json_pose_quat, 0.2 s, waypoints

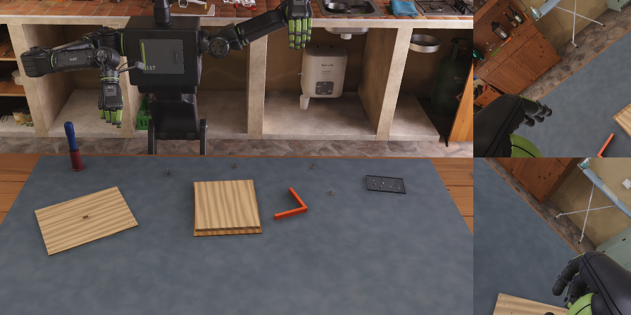R 481 -98 357, 1 0 -100, 98 19 1, 11, tips 17 28 107, 17 66 108, 6 43 74, -10 40 66, -21 39 60. L 358 470 616, 0 0 -100, -100 0 0, 96, tips 15 12 123, 21 -106 124, 4 -106 125, -13 -107 122, -28 -104 102. Base. Camera 1877 290 1201, -82 0 -57, 0 100 1
{"right": {"position": [0.481, -0.098, 0.357], "rotation": [0.003, 0.637, 0.771, 0.002], "gripper": 0.011, "thumb": [0.017, 0.028, 0.107], "index": [0.017, 0.066, 0.108], "middle": [0.006, 0.043, 0.074], "ring": [-0.010, 0.040, 0.066], "little": [-0.021, 0.039, 0.060]}, "left": {"position": [0.358, 0.470, 0.616], "rotation": [0.001, 0.707, -0.707, -0.001], "gripper": 0.096, "thumb": [0.015, 0.012, 0.123], "index": [0.021, -0.106, 0.124], "middle": [0.004, -0.106, 0.125], "ring": [-0.013, -0.107, 0.122], "little": [-0.028, -0.104, 0.102]}, "base": [0.000, 0.000, 0.000]}

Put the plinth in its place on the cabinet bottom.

{"right": {"position": [0.494, -0.122, 0.313], "rotation": [0.002, 0.620, 0.785, 0.002], "gripper": 0.012, "middle": [0.006, 0.044, 0.074]}}
